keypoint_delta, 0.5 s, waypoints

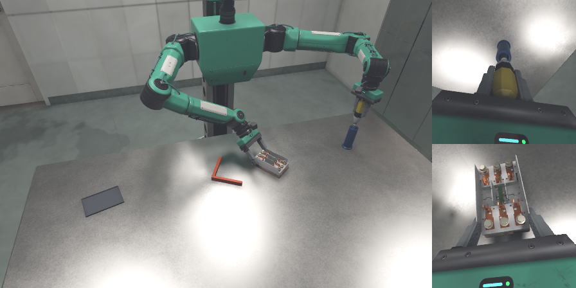R 196 916 977, 56 68 -46, -63 0 -77, 79. L 621 744 1075, 0 100 0, -51 0 86, 33. Base. Camera 943, 0 65 76, 100 1 0

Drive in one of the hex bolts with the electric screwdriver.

R501507499492502493504502509 L500461499517500471483501528 B500500500
